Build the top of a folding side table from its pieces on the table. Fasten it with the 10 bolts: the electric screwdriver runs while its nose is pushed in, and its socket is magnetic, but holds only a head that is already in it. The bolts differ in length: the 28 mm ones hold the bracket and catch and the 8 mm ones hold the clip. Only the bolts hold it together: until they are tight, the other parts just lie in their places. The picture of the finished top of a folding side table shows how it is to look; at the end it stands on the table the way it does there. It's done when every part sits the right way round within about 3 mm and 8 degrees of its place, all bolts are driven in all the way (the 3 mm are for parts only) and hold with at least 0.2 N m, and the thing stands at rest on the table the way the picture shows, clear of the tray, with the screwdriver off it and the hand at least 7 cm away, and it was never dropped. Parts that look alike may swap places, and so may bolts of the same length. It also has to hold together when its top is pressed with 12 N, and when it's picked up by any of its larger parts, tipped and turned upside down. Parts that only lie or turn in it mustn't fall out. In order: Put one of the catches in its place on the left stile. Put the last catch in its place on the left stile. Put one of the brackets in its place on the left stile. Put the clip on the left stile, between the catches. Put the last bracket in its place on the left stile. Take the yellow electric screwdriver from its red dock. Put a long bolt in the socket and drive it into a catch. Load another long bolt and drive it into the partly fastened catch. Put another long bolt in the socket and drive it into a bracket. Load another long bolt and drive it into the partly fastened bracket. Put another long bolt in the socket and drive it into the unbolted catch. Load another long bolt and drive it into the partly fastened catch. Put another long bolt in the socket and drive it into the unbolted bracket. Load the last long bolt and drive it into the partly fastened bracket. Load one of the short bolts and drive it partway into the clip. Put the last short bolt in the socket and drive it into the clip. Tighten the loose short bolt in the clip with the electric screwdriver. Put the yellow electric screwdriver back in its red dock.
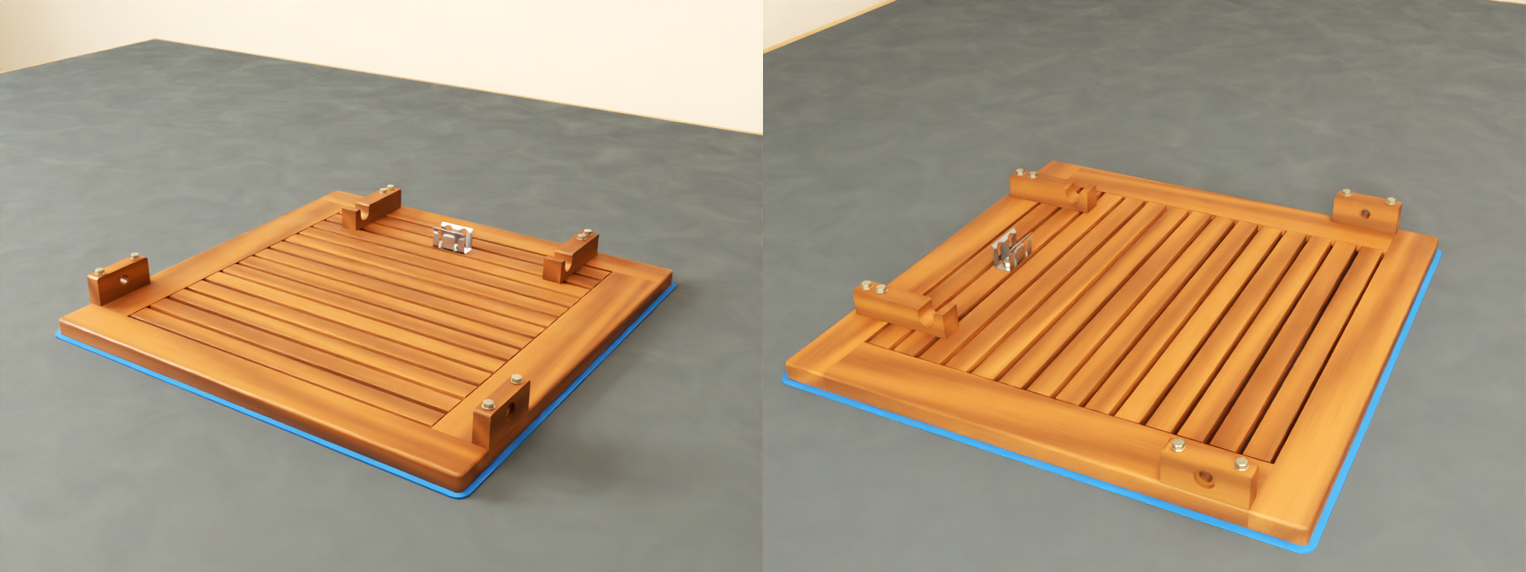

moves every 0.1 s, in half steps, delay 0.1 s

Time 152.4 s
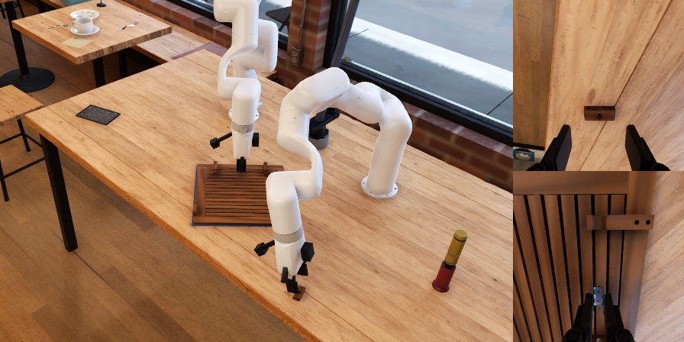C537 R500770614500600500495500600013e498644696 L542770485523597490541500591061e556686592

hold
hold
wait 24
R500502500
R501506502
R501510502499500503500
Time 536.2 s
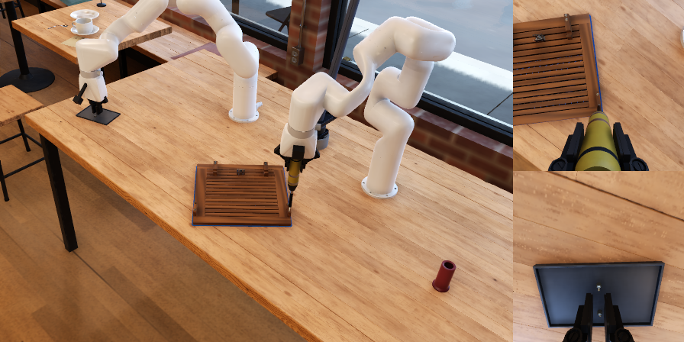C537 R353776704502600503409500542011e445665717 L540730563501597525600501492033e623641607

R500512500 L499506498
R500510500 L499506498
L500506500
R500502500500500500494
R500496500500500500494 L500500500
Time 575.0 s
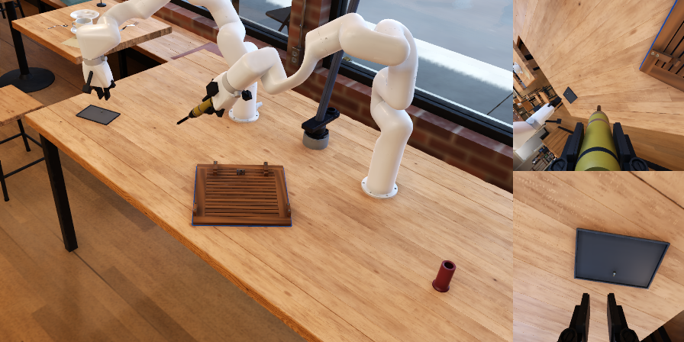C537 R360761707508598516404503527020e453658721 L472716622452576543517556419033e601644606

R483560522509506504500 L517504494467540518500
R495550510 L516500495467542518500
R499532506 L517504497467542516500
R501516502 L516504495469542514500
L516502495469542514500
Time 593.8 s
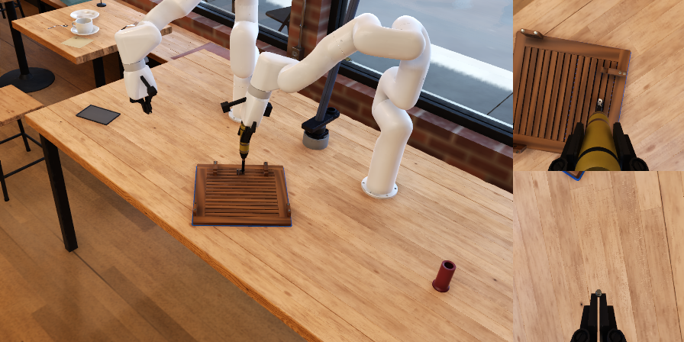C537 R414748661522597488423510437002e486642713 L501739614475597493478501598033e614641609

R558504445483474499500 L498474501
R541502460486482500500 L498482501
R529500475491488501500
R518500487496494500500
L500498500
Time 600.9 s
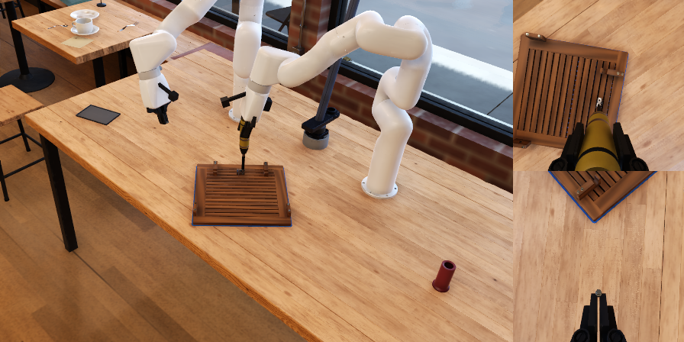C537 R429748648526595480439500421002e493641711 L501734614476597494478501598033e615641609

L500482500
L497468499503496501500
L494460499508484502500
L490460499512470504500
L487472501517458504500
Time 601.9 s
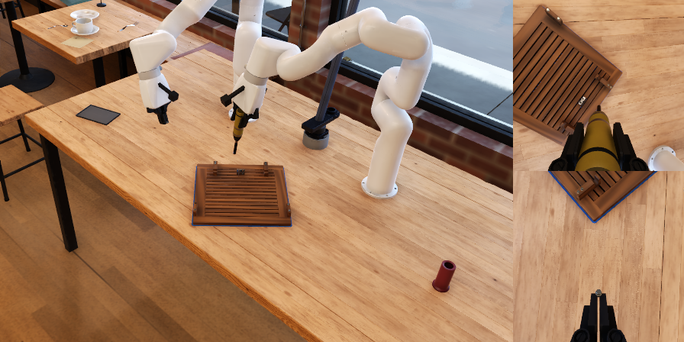C537 R429748648526595480439500421002e493641711 L496724615473596503434479572033e616641609

L483488503526448500500
L484490505525448499500
L483488506525450499500
L483490506525452499500
L483488503527452498500
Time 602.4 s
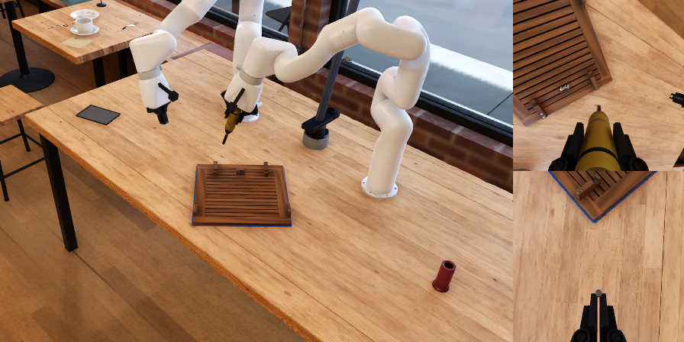C537 R429748648526595480439500421002e493641711 L491722616470595512410467528033e613641609

L484490505528452497500
L483488503528450497500
L483490503527450495500
L483490503526452493500
L482490504528452492500
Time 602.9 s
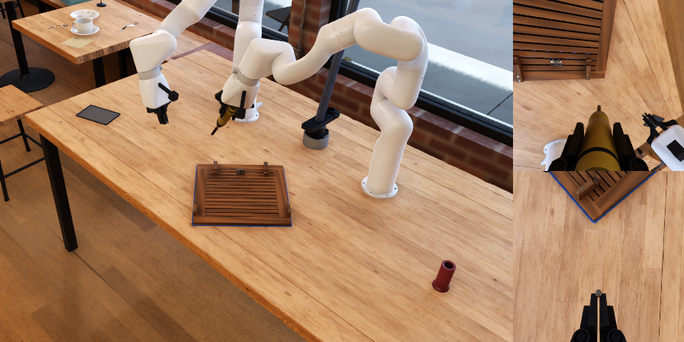C537 R429748648526595480439500421002e493641711 L487720617466592520407470479033e611641608

L482488504531452493500
L482490504530452491500
L484492505530454491500
L483490506529454489500
L483490503530452488500
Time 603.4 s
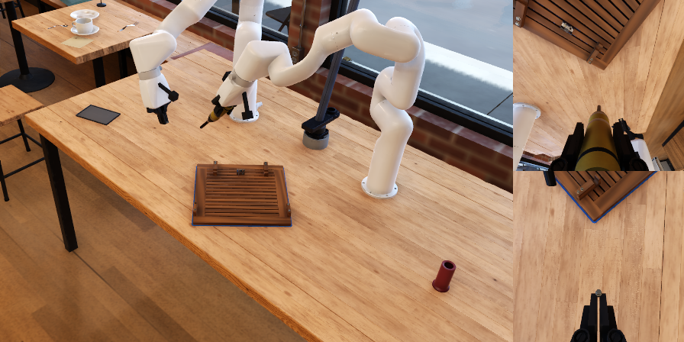C537 R429748648526595480439500421002e493641711 L483718619463588529424489436033e608642607

L483492503530454488500
L483492503532454487500
L482488504531456486500
L483490503531456486500
L483494503531456486500
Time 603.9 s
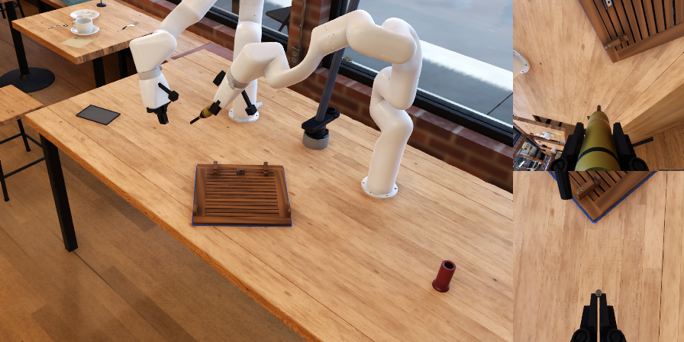C537 R429748648526595480439500421002e493641711 L478716620461584537457519411033e605643606

L482492504533456484500
L482492504532458483500
L482492504533458482500
L482492504533458482500
L482492504533458482500
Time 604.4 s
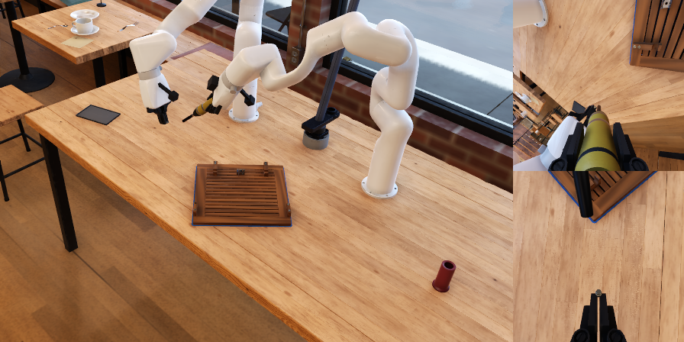C537 R429748648526595480439500421002e493641711 L473714621458579544498548412033e602644605

L482494504534460479500
L484494505534462479500
L483492503533460477500
L482492504533460477500
L482492504533462477500
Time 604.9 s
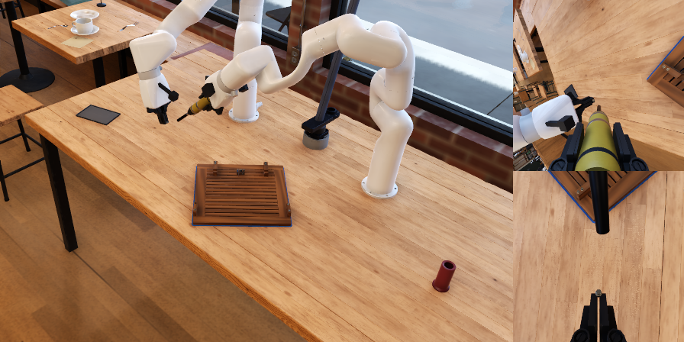C537 R429748648526595480439500421002e493641711 L469713622455573551539567437033e598645604

L482492504535462476500
L483494503535464476500
L483492503536464475500
L483492503536466475500
L482492504535466473500
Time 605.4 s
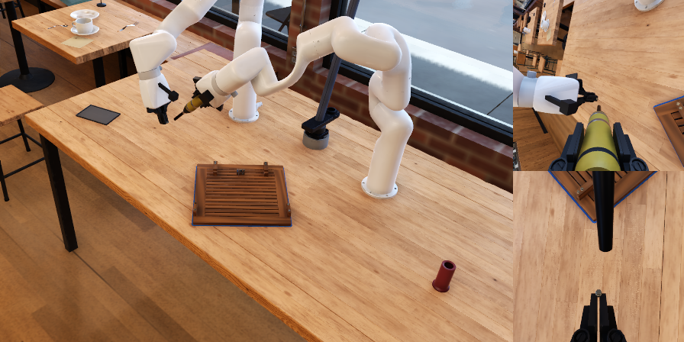C537 R429748648526595480439500421002e493641711 L464711623453567558570568478033e594646603

L481498507532468476500
L474506511525476480500
L474520516519484486500
L479522515510492494500
L486516511
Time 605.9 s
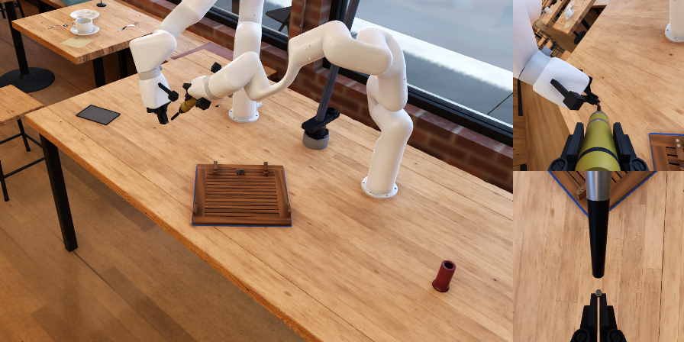C537 R429748648526595480439500421002e493641711 L458714626452561562583555510033e589649601

hold
hold
L500498500500498500500
hold
hold
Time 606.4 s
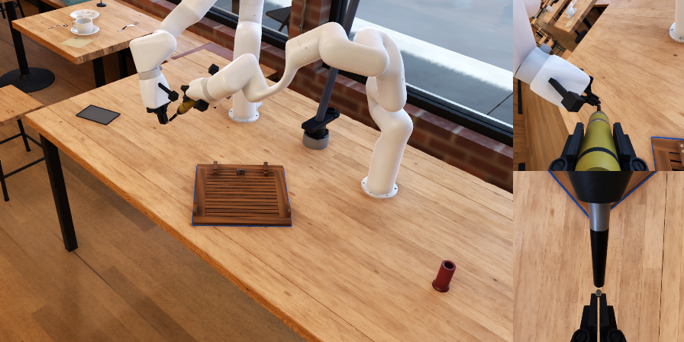C537 R429748648526595480439500421002e493641711 L457715627451562562583555511033e587650601

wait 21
R502498499
R504494495
R509492492
R509490492
R507490496
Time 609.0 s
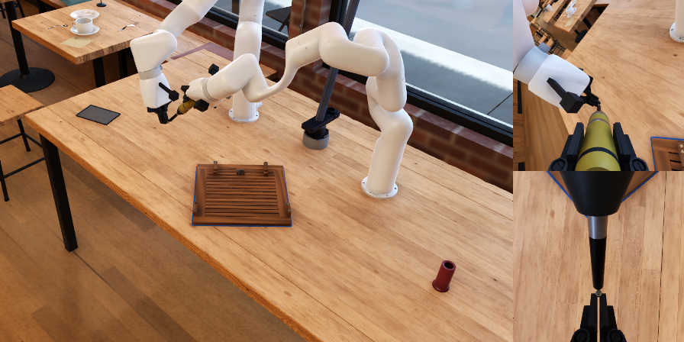C537 R430747647526595480439500421002e494641711 L457715627451562562583555511033e587650602

R503490498
R503490498
R503494498
R503494498
R503496498
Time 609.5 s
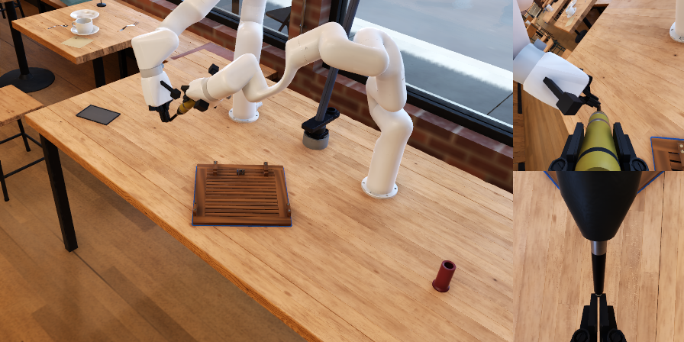C537 R431745646526595480439500421002e496641711 L457715627451562562583555511033e587650602

R502494496
hold
R502498499
hold
hold
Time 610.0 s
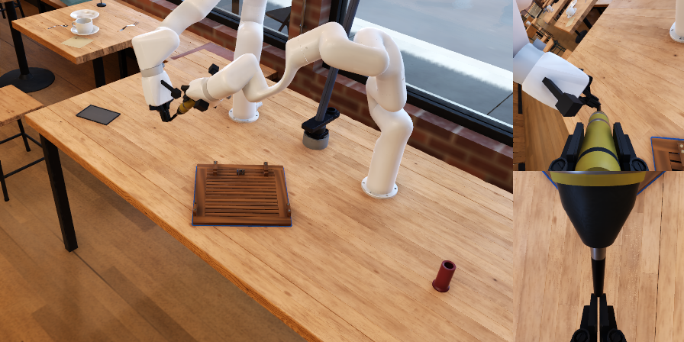C537 R432744645526595480439500421002e497641711 L457715627451562562583555511033e587650602

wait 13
R500500500500500500514
R500500500500500500508
hold
hold
R498496501
R496486505e510500494
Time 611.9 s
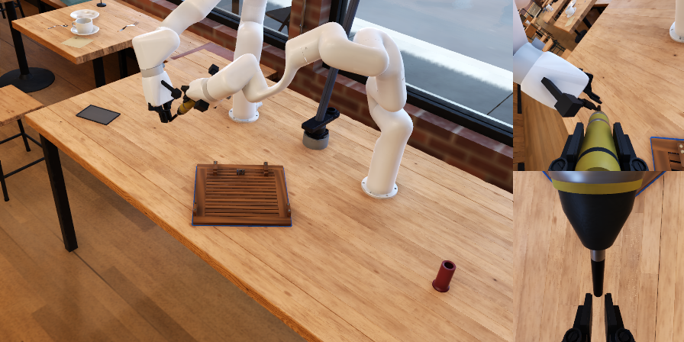C537 R432745645526595480439500421014e497641711 L457716627451562562583555511033e587650602

R495468508 L503492498
R495444510502500503500 L507486493501502502500
R507432512508500509540 L513482490496506505500
R539442509518500522540 L516488488486514511500
R567462506522500529540 L519494493477522519500
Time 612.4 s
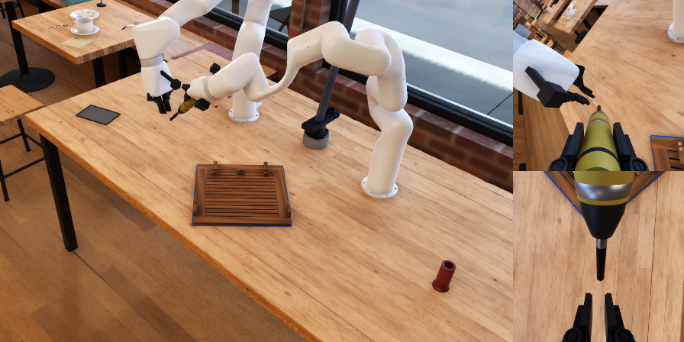C537 R431734648523596482439500421014e505641710 L458714626451562562582556509033e588649601

R570476504522498529540e624534496 L517502494471528525500
R551484506518500522539 L516504495467532527500
R536492501514500515500 L516504495465536527500
R520496502508500509500 L516504495465536527500
R510498501 L516502495466536528500
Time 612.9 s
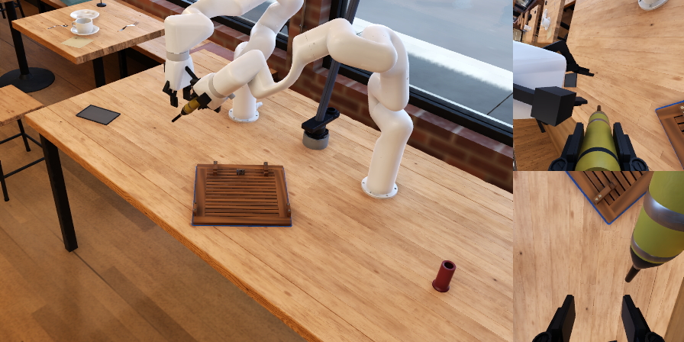C537 R445728649501600499439500421058e532648709 L463714625453568557566569472033e592647602

L517506494466538526500
L517506497465538524500
L516500495467538523500
L518502498467540523500
L517506494467540523500
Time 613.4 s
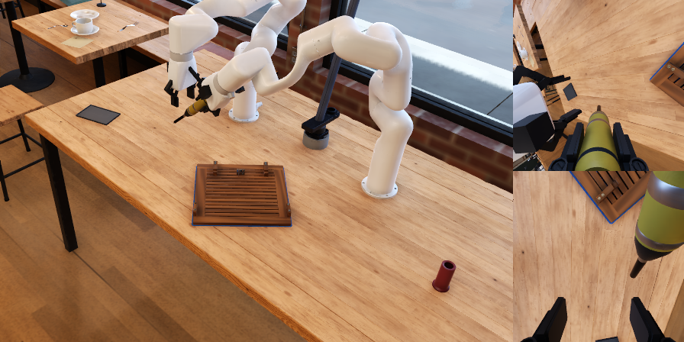C537 R447728649500600500439500421070e533649709 L467715623456574550534566433033e596646603

L515502493467540523500
L516502495469540522500
L518502496468542520500
L518502496468542520500
L518504496468544520500
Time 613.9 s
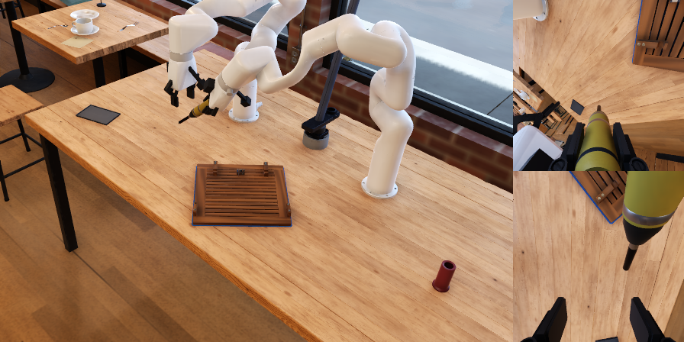C537 R447728649500600500439500421070e533649709 L471717622458580543493545411033e599644604

L517504494468544517500
L515500493468542517500
L517502497470544516500
L517506497472544515500
L517504494469546514500
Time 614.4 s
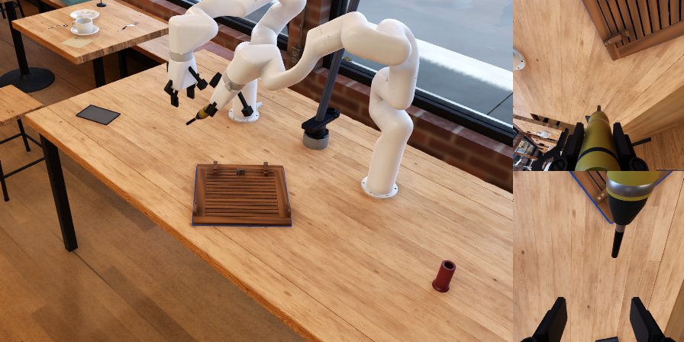C537 R447728649500600500439500421070e533649709 L476718621461585536452514413033e602643605

L516504492469546514500
L517504494471546513500
L516502492470546512500
L517502494471548511500
L517502494471548511500
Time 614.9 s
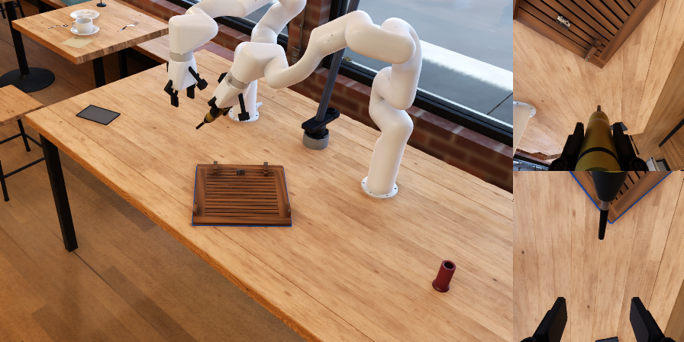C537 R447728649500600500439500421070e533649709 L480720619463589527421485441033e605643606

L517506494473548510500
L517502497472548508500
L518504496472548508500
L518502496472550508500
L517502497473548505500
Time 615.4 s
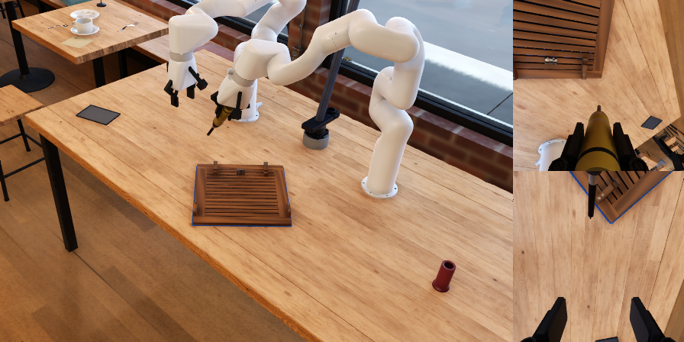C537 R447728649500600500439500421070e533649709 L485721618466592519406469487033e608642607

L517502497473550505500
L517504497474550504500
L517504494475550501500
L516502495475548501500
L517502497475550501500
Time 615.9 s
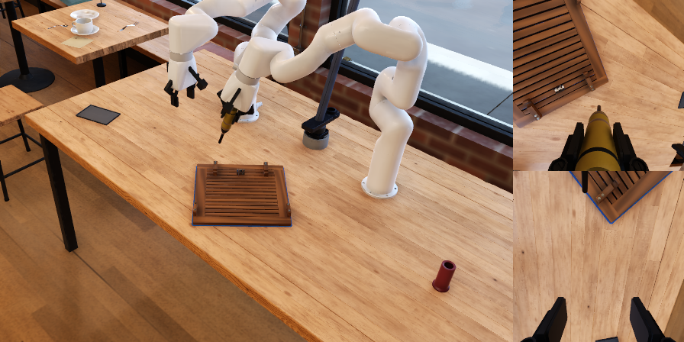C537 R447728649500600500439500421070e533649709 L489722616470595511413468537033e611642608

L517504494474552500500
L517502494476550499500
L516502495476550499500
L517502497477550498500
L518504496476552496500
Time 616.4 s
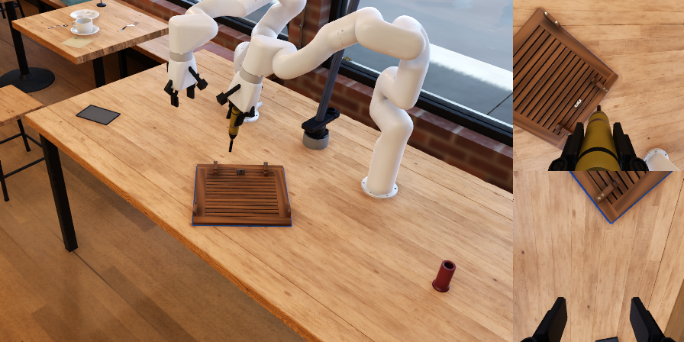C537 R447728649500600500439500421070e533649709 L493723615473596502439481577033e613641609

L517504494478548495500
L514512496481544495500
L511528498486530497500
L507540500492518498500
L504540500496508498500
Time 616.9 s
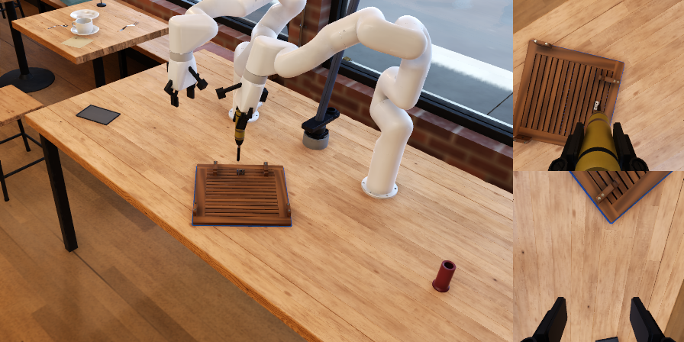C537 R447728649500600500439500421070e533649709 L497727614475597494474499597033e615641610

L500526500
hold
hold
hold
hold
hold
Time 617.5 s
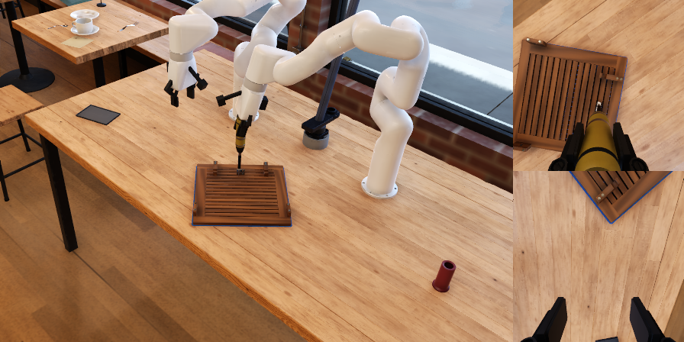C537 R447728649500600500439500421070e533649709 L498733614476597493478501597033e612641609

hold
hold
hold
hold
hold
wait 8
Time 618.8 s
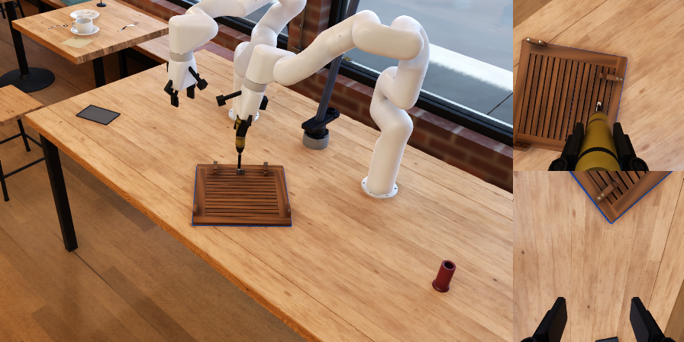C537 R447728649500600500439500421070e533649709 L498733614476597493478501597033e612641609

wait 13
L500500500
L499504498
L501510497
L501512497
L502512499
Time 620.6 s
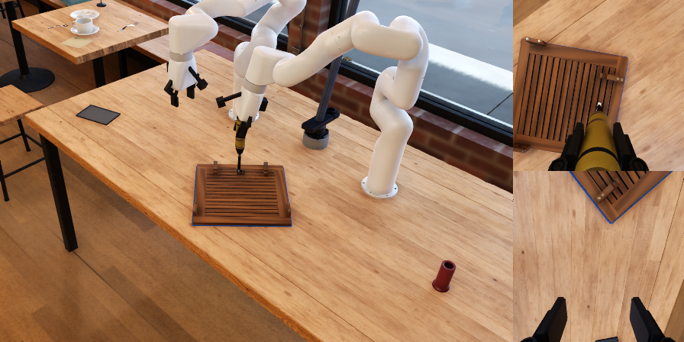C537 R447728649500600500439500421070e533649709 L498734614476597493478501597033e612641609

L500510500
L500508500
L498506501
L500506500
L500504500
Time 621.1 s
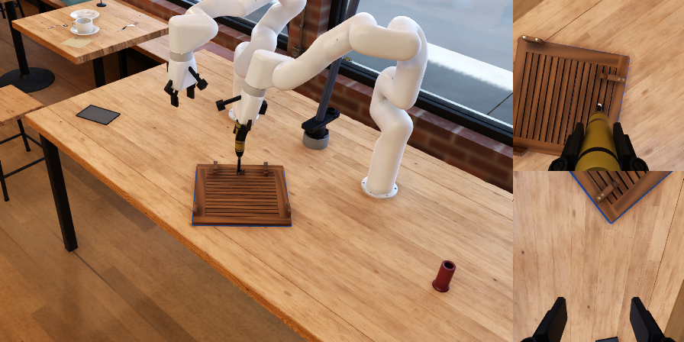C537 R447728649500600500439500421070e533649709 L497737614476597493478501597033e611642609

hold
hold
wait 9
L501500502
L501502502
L503504501
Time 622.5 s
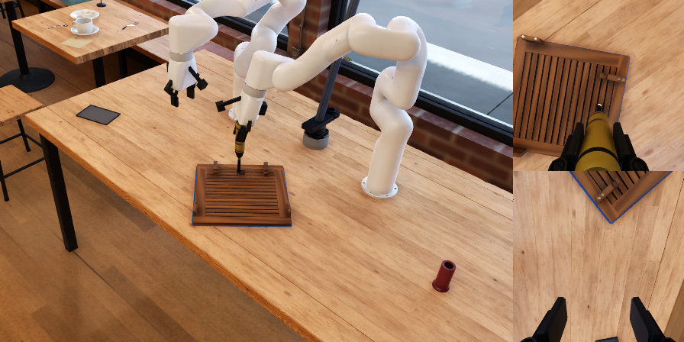C537 R447728649500600500439500421070e533649709 L497738614476597493478501597033e610642609

L501504502
hold
hold
hold
hold
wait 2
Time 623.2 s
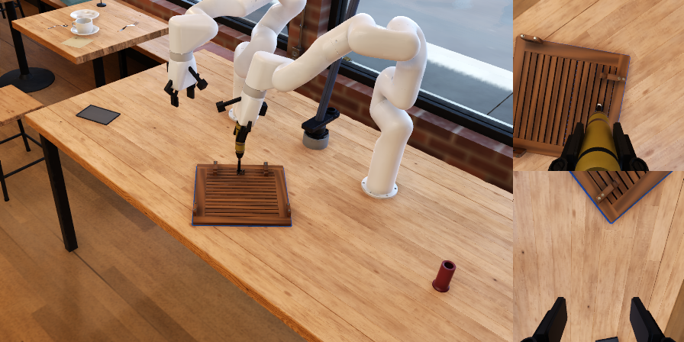C537 R447728649500600500439500421070e533649709 L498738614476597493478501597033e610642609

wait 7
L500504500
L499506498
L500510500
L502510499
L502510499
hold
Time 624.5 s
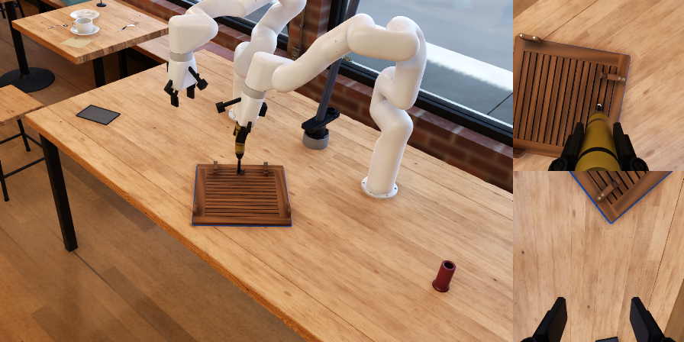C537 R447728649500600500439500421070e533649709 L497739614476597493478501597033e610642609

hold
L502510499
hold
hold
hold
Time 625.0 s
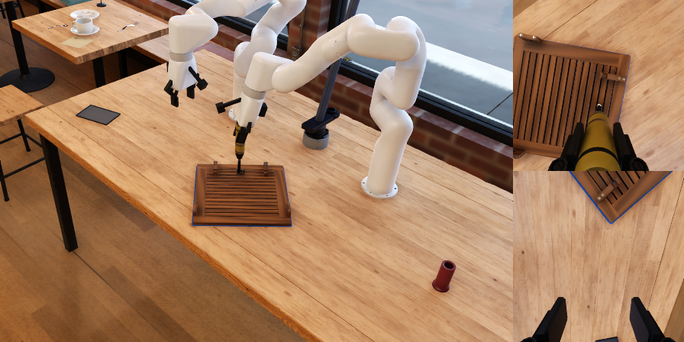C537 R447728649500600500439500421070e533649709 L497739614476597493478501597033e610642609

hold
L500510500
hold
hold
L502510499
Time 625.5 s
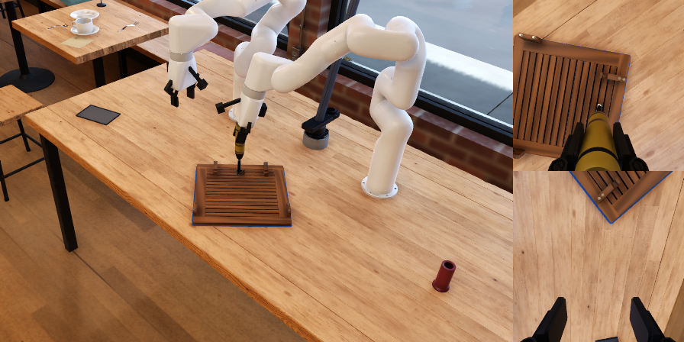C537 R447728649500600500439500421070e533649709 L497739614477597493478501597033e609642608

hold
hold
hold
hold
hold
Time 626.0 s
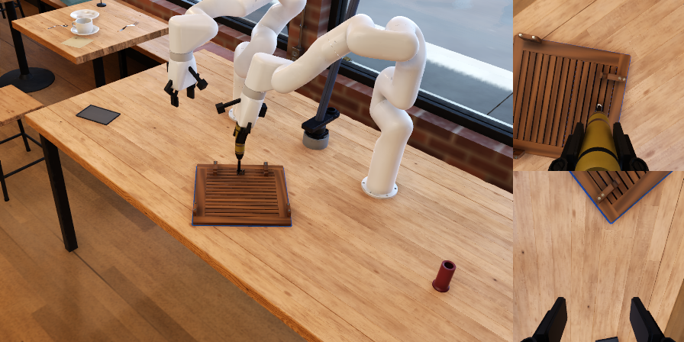C537 R447728649500600500439500421070e533649709 L497740614476597493478501597033e609642608

hold
L502510499
hold
hold
hold
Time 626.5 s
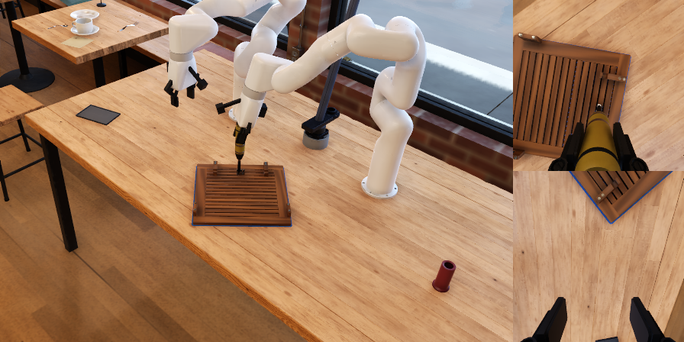C537 R447728649500600500439500421070e533649709 L497740614476597493478501597033e609642608

hold
hold
hold
hold
hold
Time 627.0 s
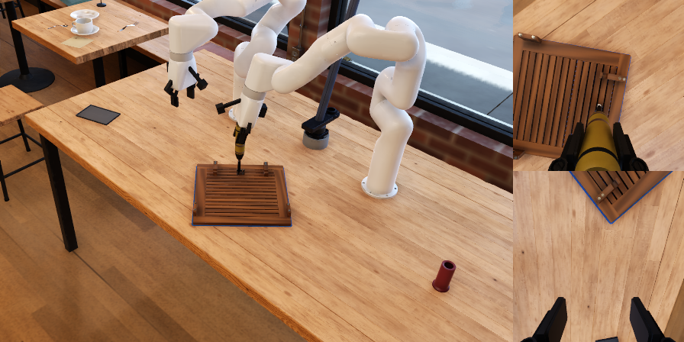C537 R447728649500600500439500421070e533649709 L497740614476597493478501597033e609642608

hold
hold
hold
hold
hold
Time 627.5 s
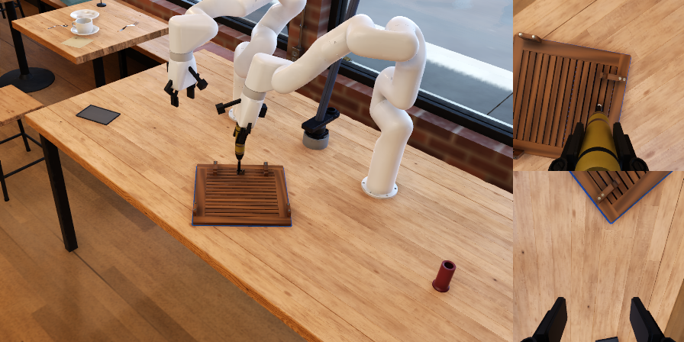C537 R447728649500600500439500421070e533649709 L497740614476597493477501597033e609642608

hold
hold
hold
hold
hold
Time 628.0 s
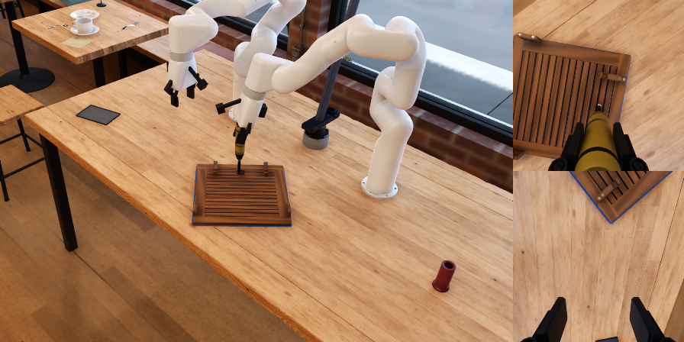C537 R447728649500600500439500421070e533649709 L497740614476597493478501597033e609642608

hold
hold
hold
hold
hold
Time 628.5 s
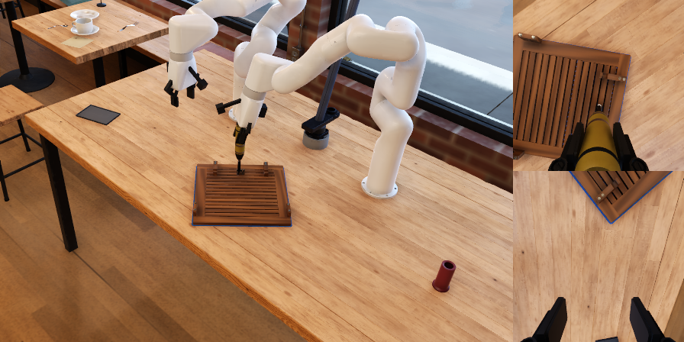C537 R447728649500600500439500421070e533649709 L497740614476597493478501597033e609642608

hold
hold
hold
hold
L502504499
